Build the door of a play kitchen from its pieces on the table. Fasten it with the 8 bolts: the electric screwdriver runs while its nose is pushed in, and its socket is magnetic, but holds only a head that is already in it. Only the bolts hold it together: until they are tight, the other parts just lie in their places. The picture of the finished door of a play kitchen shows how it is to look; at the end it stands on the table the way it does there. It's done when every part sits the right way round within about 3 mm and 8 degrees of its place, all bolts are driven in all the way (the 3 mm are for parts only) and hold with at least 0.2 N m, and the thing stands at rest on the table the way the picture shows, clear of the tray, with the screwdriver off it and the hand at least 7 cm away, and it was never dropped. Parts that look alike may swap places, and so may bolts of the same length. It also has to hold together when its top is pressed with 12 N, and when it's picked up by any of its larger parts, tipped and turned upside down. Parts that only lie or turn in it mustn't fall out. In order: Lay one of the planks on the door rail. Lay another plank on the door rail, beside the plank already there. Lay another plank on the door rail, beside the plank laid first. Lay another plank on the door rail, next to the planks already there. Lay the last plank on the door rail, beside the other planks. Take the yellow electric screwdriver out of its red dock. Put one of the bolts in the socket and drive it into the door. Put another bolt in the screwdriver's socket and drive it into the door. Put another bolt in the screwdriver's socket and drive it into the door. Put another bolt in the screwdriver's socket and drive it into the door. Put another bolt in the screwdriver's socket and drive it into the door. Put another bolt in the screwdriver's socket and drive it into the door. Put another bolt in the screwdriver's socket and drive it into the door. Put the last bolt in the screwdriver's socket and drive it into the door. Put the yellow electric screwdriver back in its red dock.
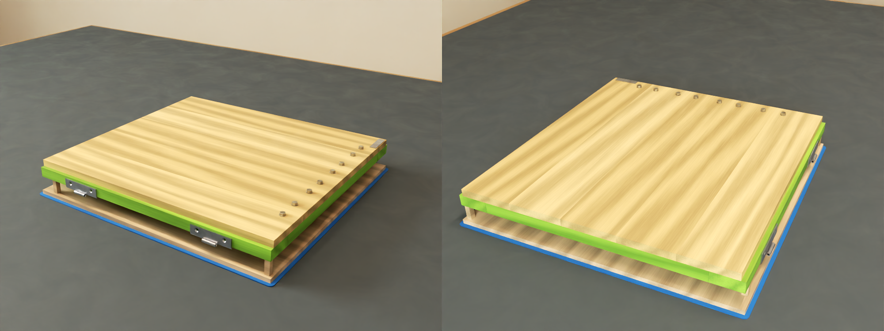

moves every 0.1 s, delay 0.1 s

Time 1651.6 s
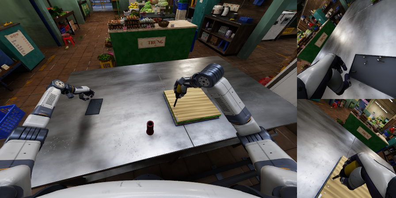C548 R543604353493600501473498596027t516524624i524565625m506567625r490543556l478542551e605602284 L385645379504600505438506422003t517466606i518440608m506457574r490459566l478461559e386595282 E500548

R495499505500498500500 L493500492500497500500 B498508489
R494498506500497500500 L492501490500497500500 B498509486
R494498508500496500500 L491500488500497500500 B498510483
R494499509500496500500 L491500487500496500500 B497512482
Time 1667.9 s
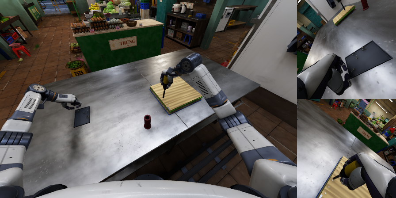C548 R525604372493600499448498585027t515524624i523565625m506567625r490543556l478542551e589597299 L369646356501600501410501456003t517466606i518440608m506457574r490459566l478461559e378592275 E500548

L506507496
L505507496500501500500
L503507498
Rt503529490 L502505500
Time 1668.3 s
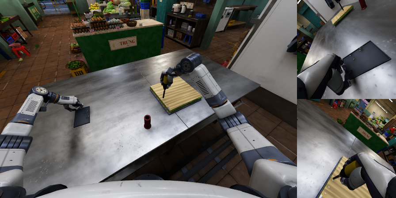C548 R526604372493600499448498585027t515524624i523565625m506567625r490543556l478542551e589597299 L371649354501600501410501457003t517466606i518440608m506457574r490459566l478461559e378594273 E500548

L500503500
hold
hold
hold
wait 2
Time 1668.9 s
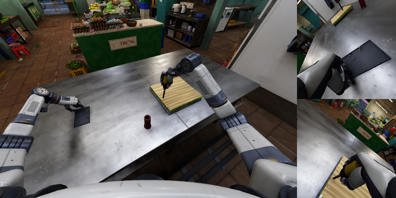C548 R526604372493600499448498585027t515524624i523565625m506567625r490543556l478542551e589597299 L371649355501600501410501457003t517466606i518440608m506457574r490459566l478461559e378594273 E500548

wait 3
Ri499487496
L500502500
L501503499
L501503499
L500503499
